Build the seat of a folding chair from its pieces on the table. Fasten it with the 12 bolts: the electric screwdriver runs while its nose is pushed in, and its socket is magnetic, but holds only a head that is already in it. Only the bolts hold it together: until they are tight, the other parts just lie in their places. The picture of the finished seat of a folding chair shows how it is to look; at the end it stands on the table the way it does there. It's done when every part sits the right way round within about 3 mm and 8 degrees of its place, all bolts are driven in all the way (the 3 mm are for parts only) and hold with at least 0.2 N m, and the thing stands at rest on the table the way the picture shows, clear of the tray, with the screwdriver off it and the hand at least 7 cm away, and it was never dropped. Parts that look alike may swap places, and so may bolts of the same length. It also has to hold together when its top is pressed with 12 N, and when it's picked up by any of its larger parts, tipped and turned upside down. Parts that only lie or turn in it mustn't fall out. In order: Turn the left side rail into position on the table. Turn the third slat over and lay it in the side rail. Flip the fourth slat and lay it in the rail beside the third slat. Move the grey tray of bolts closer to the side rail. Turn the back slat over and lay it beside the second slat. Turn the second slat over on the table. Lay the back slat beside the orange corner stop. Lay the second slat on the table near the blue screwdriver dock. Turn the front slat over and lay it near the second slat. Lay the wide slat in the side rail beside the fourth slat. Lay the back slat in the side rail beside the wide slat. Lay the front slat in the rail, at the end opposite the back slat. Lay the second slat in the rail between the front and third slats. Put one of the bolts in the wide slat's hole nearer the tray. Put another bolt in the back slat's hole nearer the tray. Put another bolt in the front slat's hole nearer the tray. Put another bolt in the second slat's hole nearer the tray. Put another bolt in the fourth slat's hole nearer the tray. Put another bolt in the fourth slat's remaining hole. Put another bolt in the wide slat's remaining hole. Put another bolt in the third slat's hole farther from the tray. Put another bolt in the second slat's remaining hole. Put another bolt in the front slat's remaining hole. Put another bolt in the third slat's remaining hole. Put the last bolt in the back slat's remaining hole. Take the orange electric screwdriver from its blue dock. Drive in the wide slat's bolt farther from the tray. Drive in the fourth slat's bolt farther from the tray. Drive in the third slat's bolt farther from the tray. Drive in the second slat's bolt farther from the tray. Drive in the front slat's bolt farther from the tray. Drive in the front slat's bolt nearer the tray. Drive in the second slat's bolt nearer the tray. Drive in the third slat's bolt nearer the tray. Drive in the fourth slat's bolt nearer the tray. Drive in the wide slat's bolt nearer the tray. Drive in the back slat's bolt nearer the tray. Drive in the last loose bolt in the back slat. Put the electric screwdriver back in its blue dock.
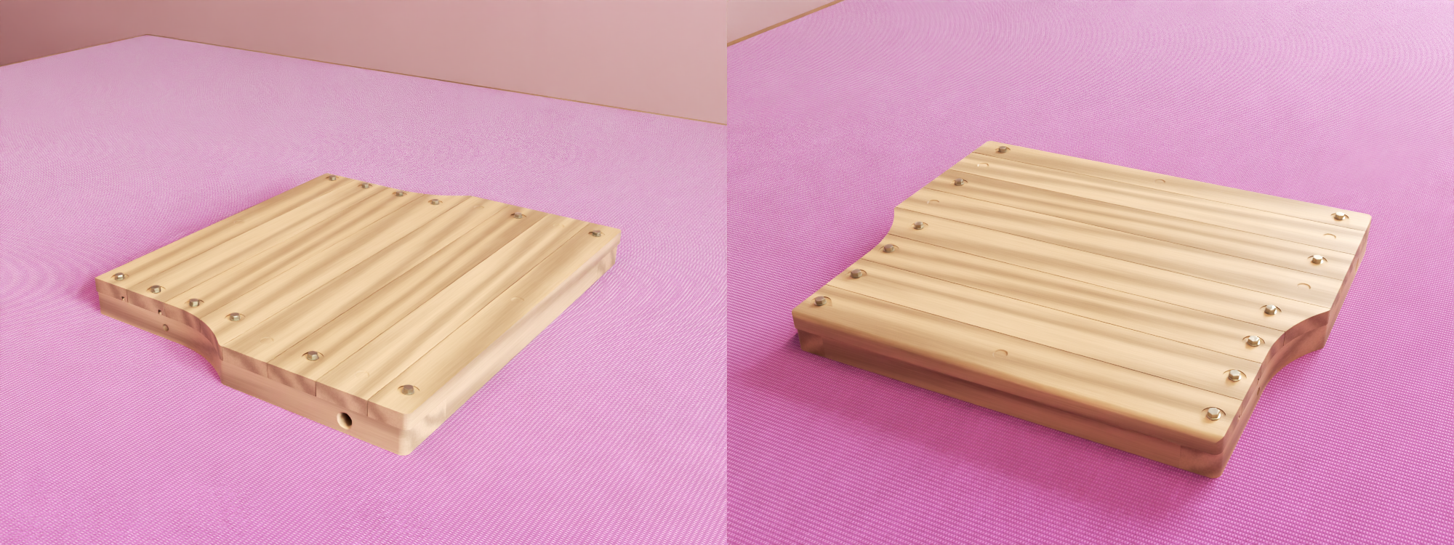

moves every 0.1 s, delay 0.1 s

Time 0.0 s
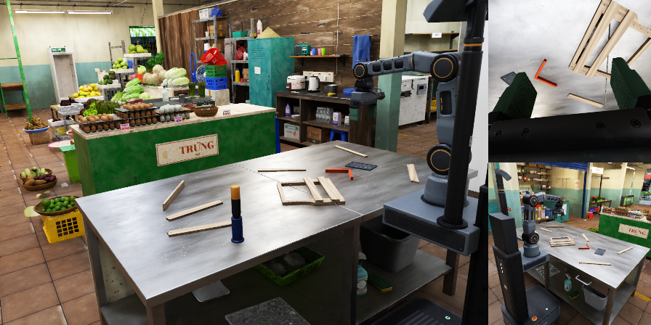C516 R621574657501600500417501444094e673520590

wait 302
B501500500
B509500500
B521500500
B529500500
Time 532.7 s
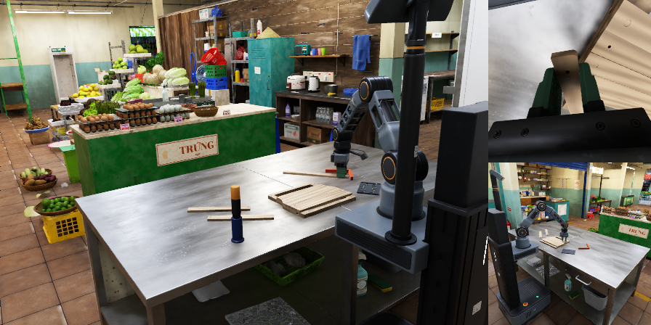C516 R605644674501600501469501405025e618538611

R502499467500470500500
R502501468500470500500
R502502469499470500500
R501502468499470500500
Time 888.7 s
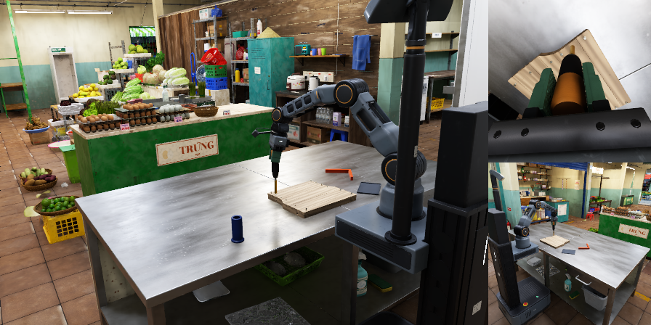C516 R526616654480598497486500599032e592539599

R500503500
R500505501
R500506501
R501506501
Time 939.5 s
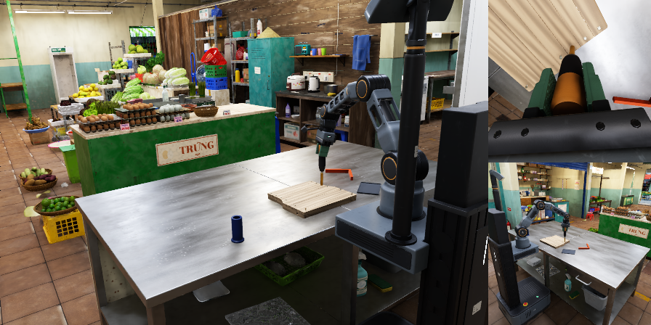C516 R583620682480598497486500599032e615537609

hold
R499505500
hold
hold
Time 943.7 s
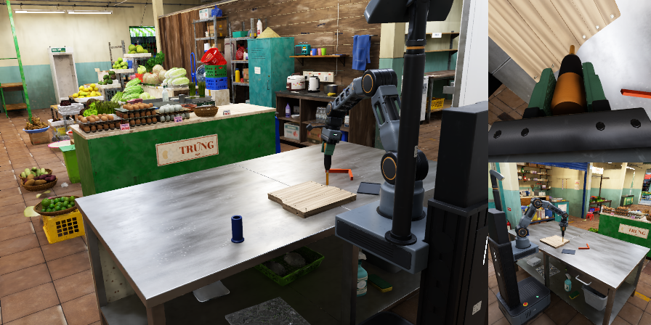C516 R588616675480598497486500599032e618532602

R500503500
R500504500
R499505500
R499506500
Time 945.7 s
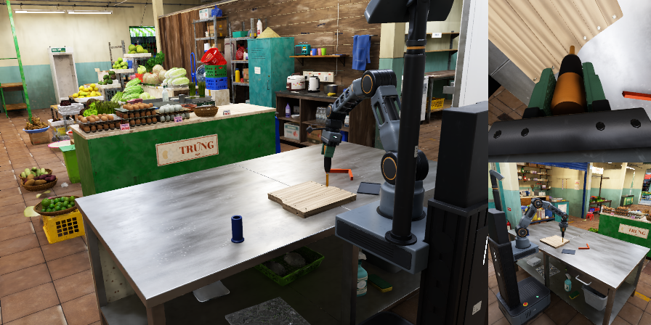C516 R588618674480598497486500599032e618532603

R500505500
hold
R500505500
hold
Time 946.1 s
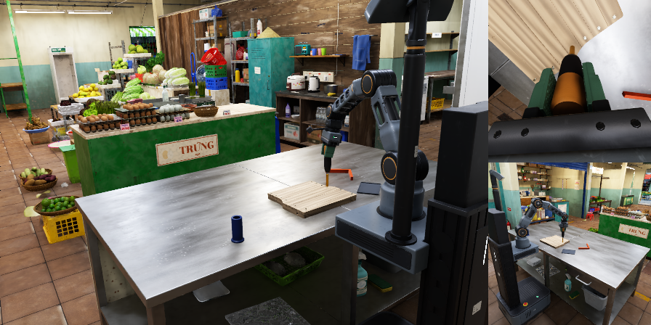C516 R588619674480598497486500599032e618533603

hold
hold
hold
R500505500
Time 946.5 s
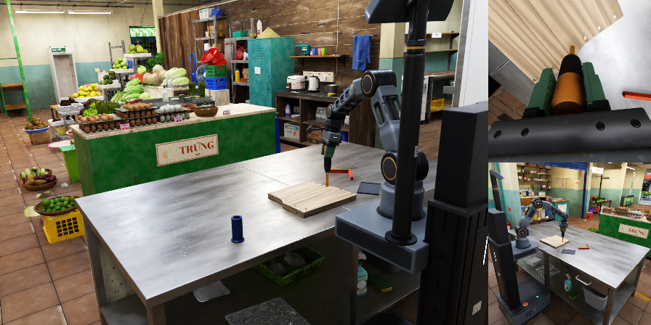C516 R588619674480598497486500599032e618533603

hold
hold
R500505500
hold
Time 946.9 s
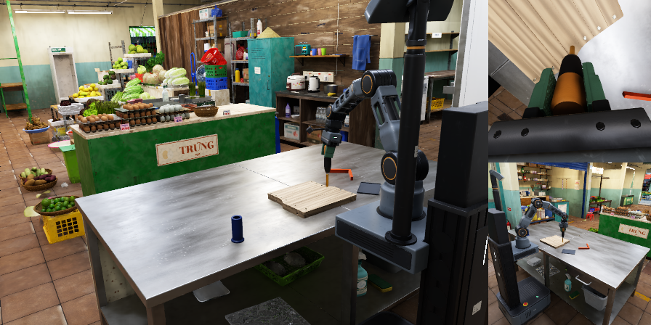C516 R588619674480598497486500599032e618533603

R500505500
hold
R500506501
hold
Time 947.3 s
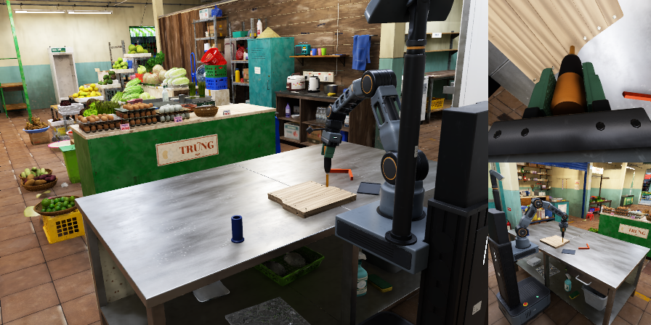C516 R588619674480598497486500599032e618533603

hold
hold
hold
R499505500
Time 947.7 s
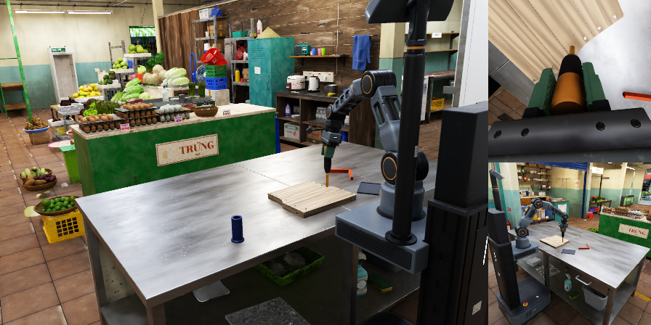C516 R588619675480598496486501599032e618533603

hold
R500505500
R500505500
hold
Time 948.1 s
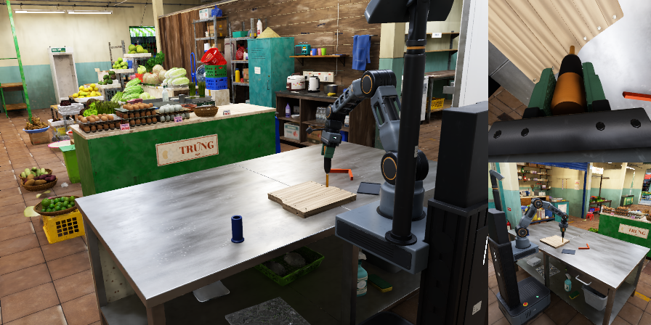C516 R587619675480598497486500599032e617533603

hold
R500505500
hold
R500505500
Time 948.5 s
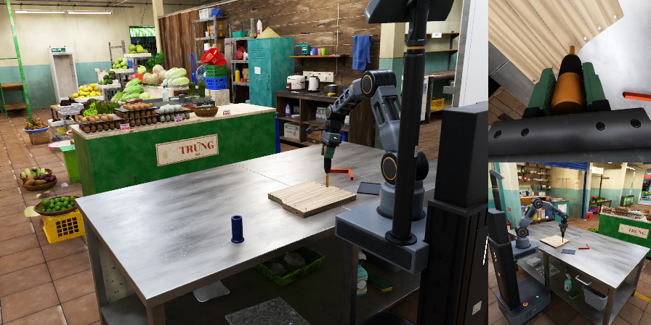C516 R587619674480598497486500599032e617533603

hold
hold
hold
R500505500
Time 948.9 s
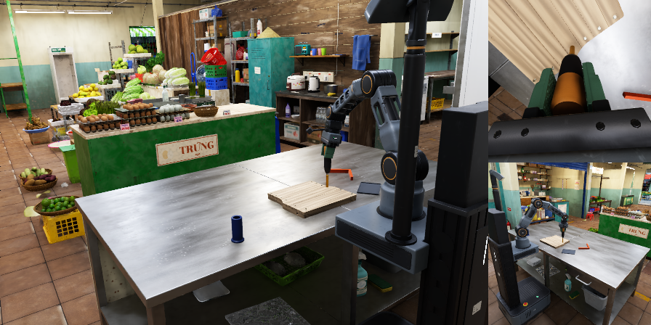C516 R587620674480598497486500599032e617533603

hold
hold
R500505500
hold
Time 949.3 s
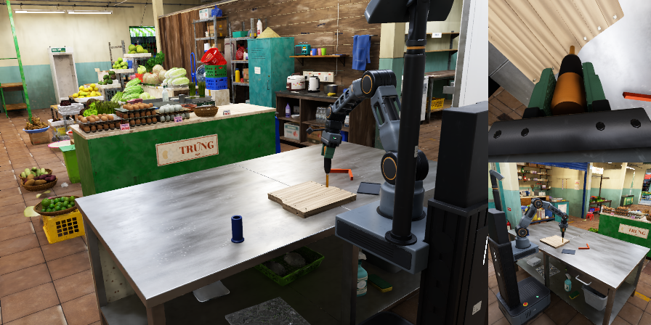C516 R587620674480598497486500599032e617533603

hold
R500505501
hold
R500505500
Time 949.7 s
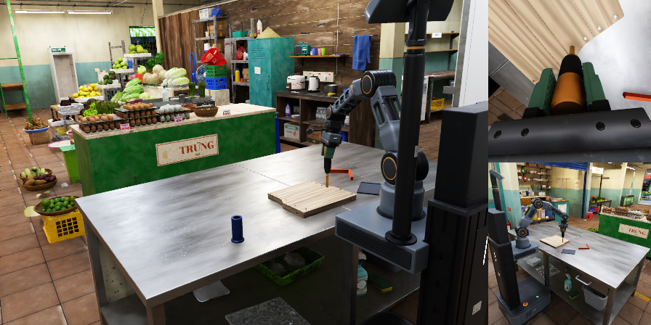C516 R587620675480598497486501599032e617533603

R500505500
hold
hold
hold
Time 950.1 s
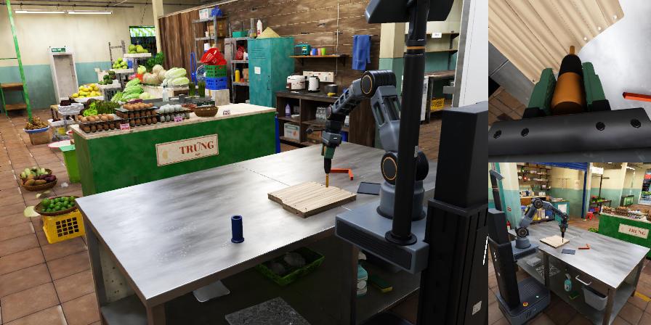C516 R587620674480598497486500599032e617533603

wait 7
R500499500
R500489500
R508485493
R520485482
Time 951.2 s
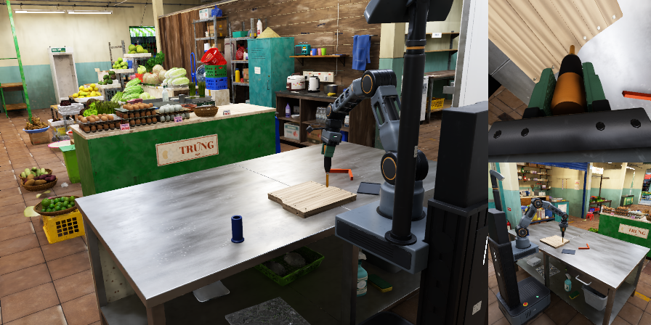C516 R588617674480598497486500599032e618532603

R528490475
R528495476
R522499480
R515501486
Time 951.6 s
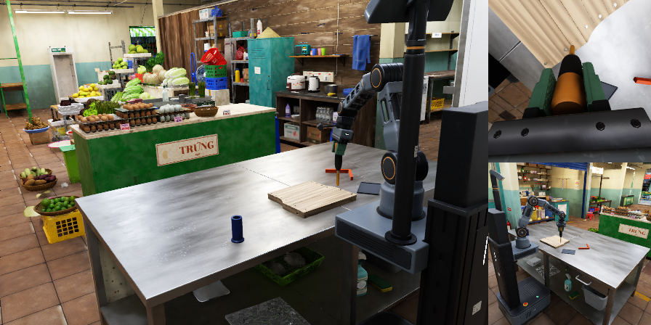C516 R599614665480598497486500599032e623527593

R508501493
hold
hold
R500499500
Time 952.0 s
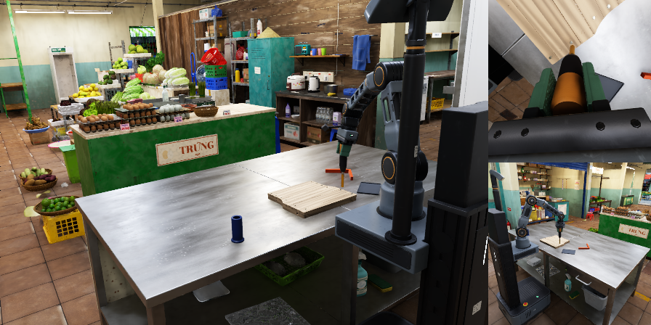C516 R602614662480598497486500599032e624525590

hold
hold
hold
hold
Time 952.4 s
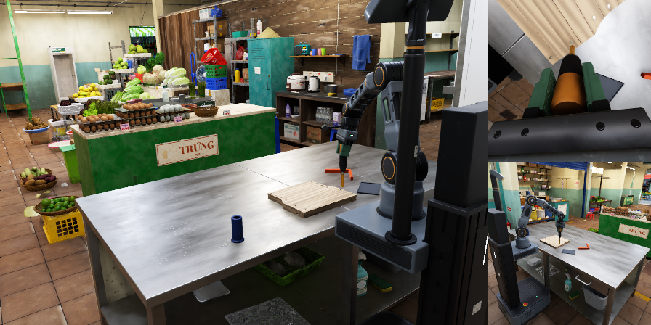C516 R602614662480598497486500599032e624525590

hold
hold
hold
hold
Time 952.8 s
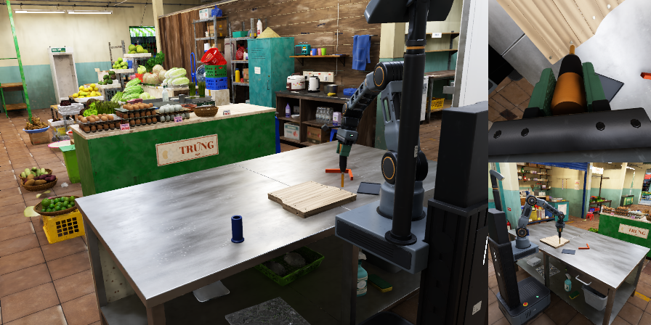C516 R602614662480598497486500599032e624525590

R499499500
R496499499
R494500499
R495501499
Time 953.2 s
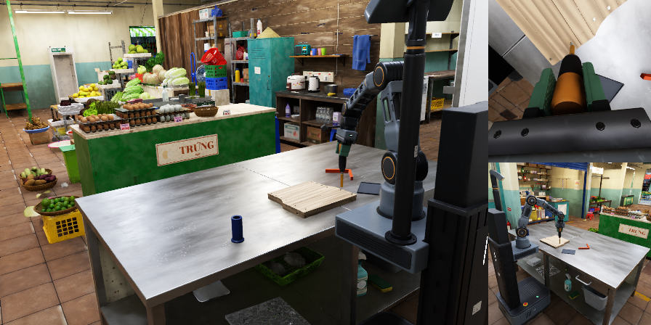C516 R601614662480598497486500599032e624525590

R498503499
R499504499
R500504500
R500503500
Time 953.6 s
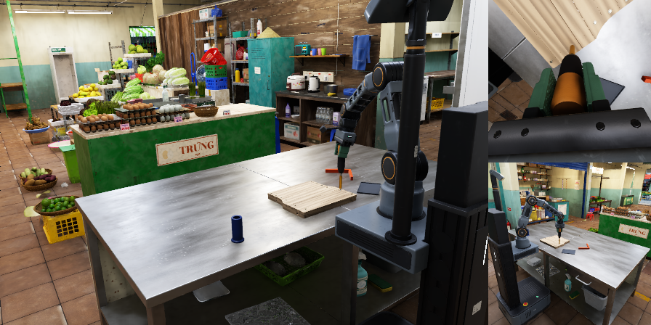C516 R600616662480598497486500599032e623525591

R501503500
R500504499
R500504499
R500505499
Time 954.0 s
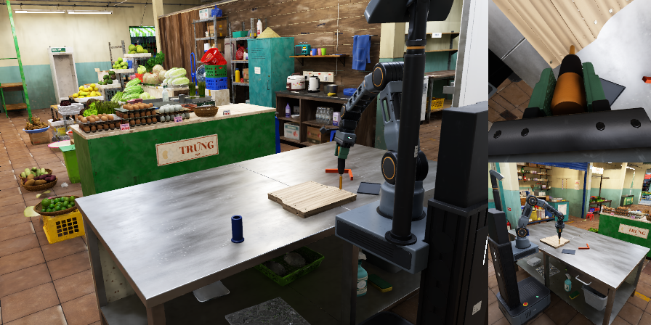C516 R600617662480598497486500599032e623526591

R500506499
R500506499
R500506499
hold
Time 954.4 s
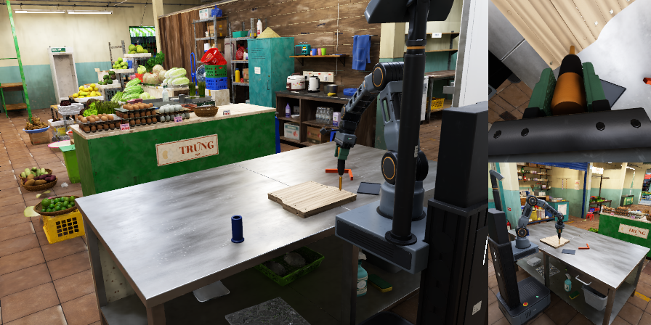C516 R600618661480598497486500599032e623526591

hold
hold
hold
hold
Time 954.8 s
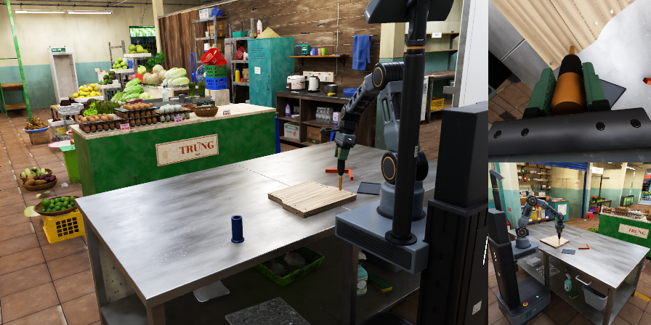C516 R600618661480598497486500599032e623526591

hold
R501505500
hold
hold
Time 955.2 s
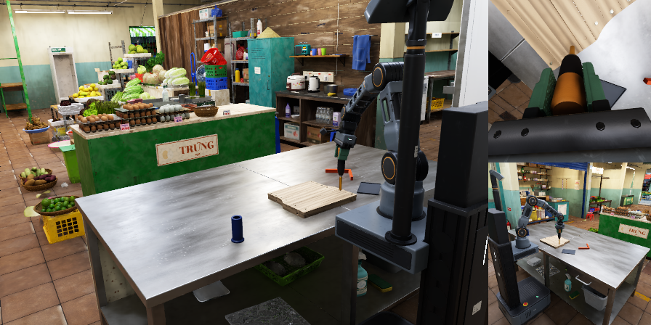C516 R600618661479598497486500599032e623526592

hold
R500504499
hold
hold
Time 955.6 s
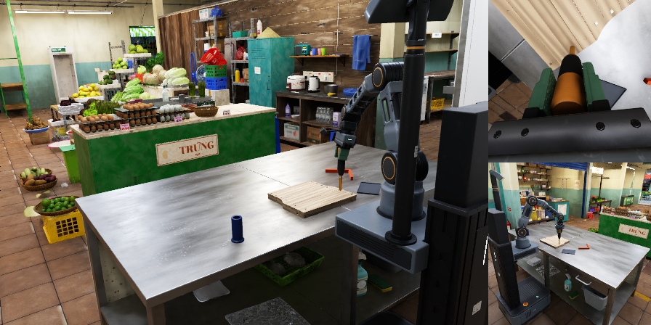C516 R600618661480598497486500599032e623526592

hold
R500505500
R500506500
R500506499
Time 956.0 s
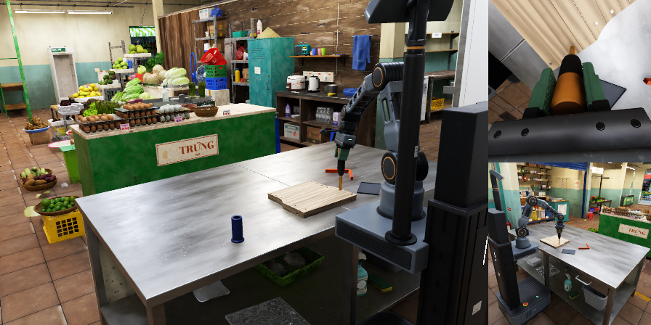C516 R600619661480598497486500599032e623526592

hold
hold
R501506500
hold
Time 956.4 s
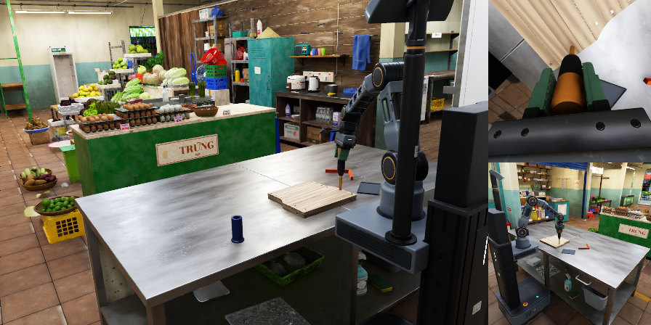C516 R600619661480598497486500599032e623526592

hold
R500505499
hold
hold
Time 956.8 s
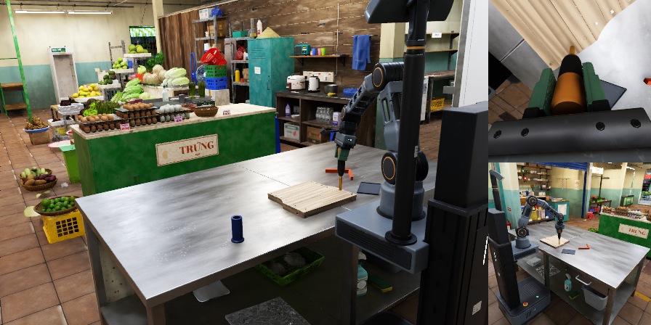C516 R600619661480598497486500599032e623526592

hold
hold
hold
hold
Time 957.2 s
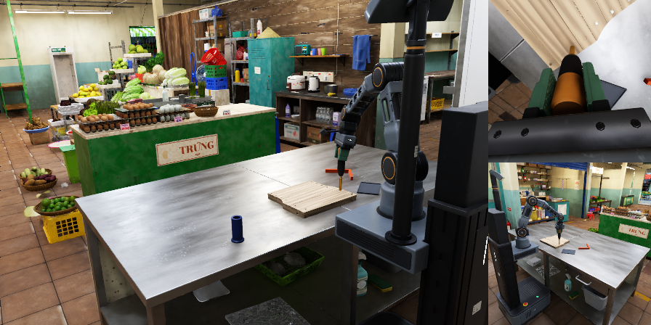C516 R600619661480598497486500599032e623526592

hold
R500505500
hold
hold
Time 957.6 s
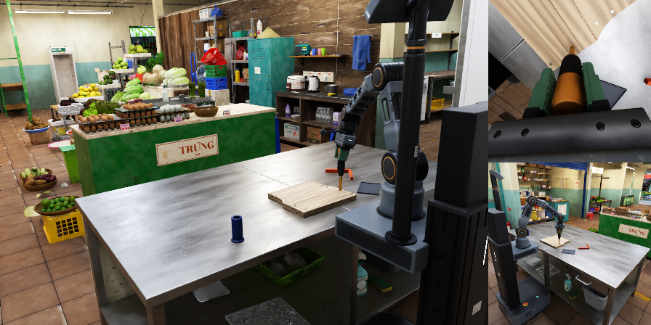C516 R600619661480598497486500599032e623526592

hold
hold
hold
hold
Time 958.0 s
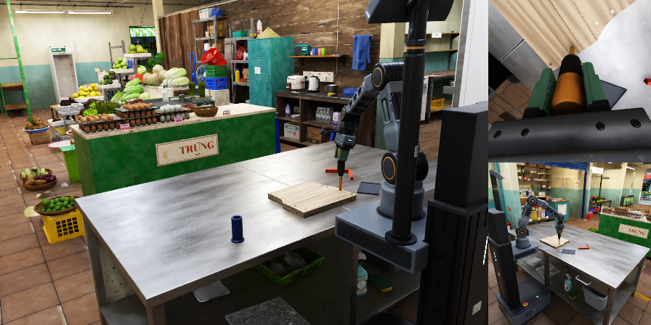C516 R600619661480598497486500599032e623526592

R500505499
hold
hold
hold
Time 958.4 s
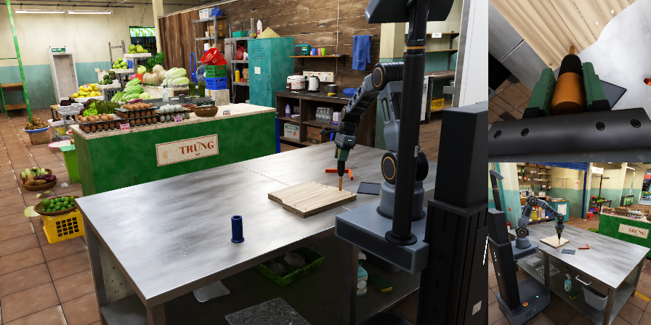C516 R600619661480598497486500599032e623526592

hold
hold
R500505500
hold
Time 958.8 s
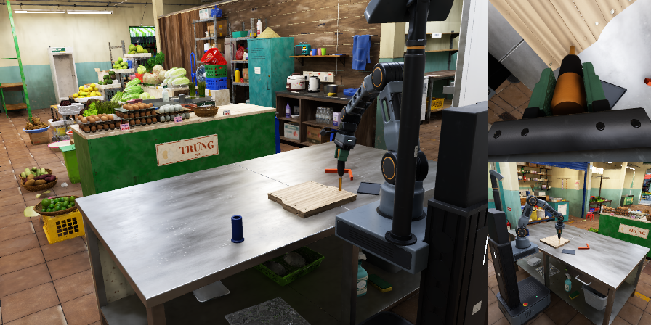C516 R600620661480598497486500599032e623526592

hold
hold
R500505499
hold
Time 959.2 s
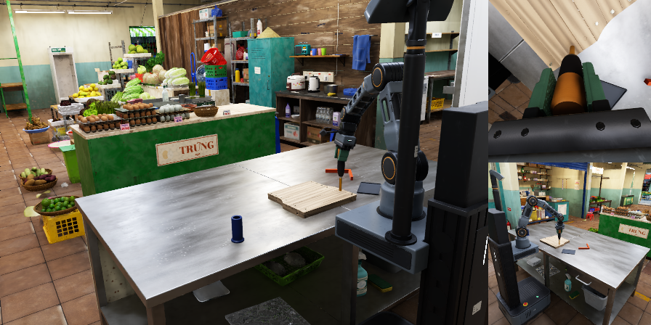C516 R600620661480598497486500599032e623526592

hold
R501505499
hold
hold
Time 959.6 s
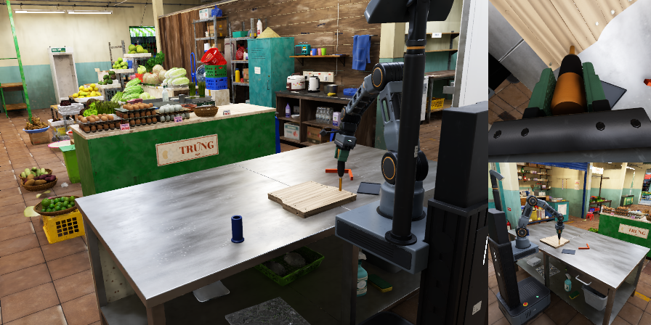C516 R600620661480598497485500599032e623526592

hold
hold
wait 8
R500501500
R500493500
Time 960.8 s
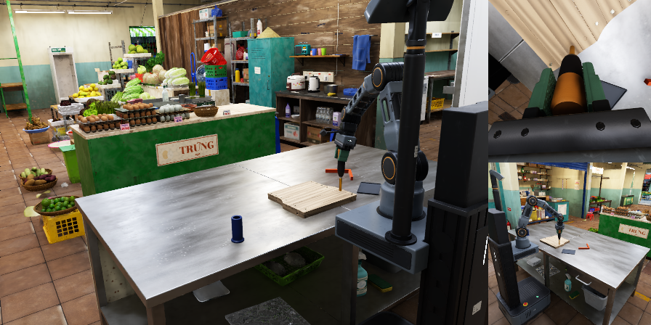C516 R600620661479598497486500599032e623526592

R504486496
R513484485
R521487475
R522494474
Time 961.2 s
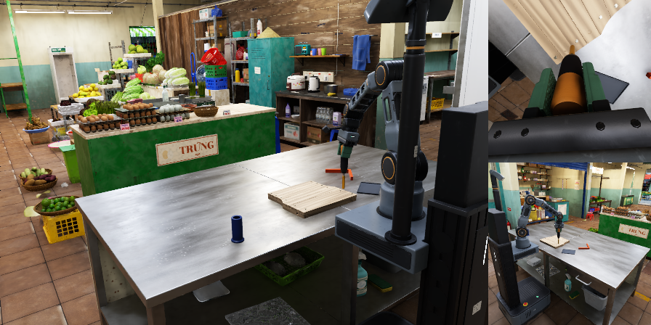C516 R604615657480598497486500599032e625524587

R519498478
R514501484
R509501490
R504501495
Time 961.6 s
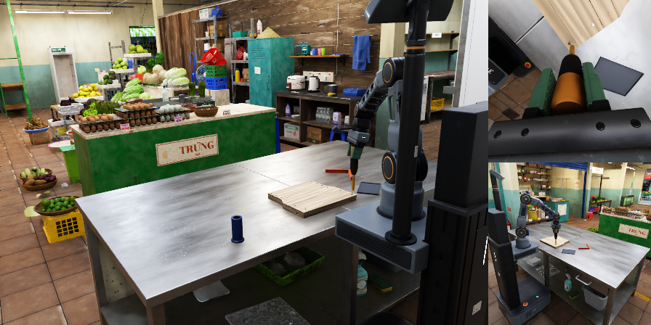C516 R611614649480598497486500599032e627521578

hold
R500499500
hold
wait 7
R498499500
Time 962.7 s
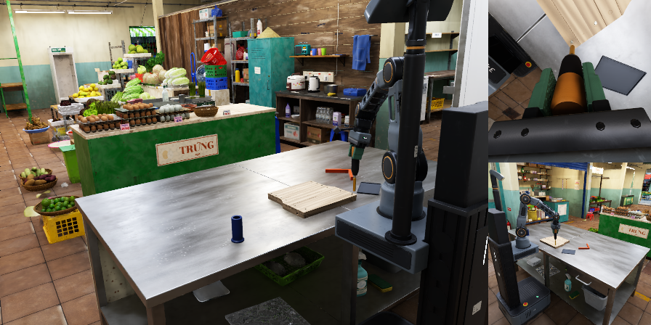C516 R612614648480598497486500599032e628521578

R494499500
R492500500
R494502499
R497503499
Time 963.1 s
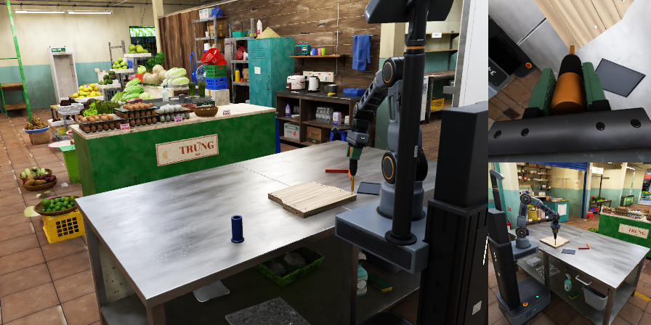C516 R609615648480598497486500599032e627521578

R499503500
R500504500
R501504500
R501503500
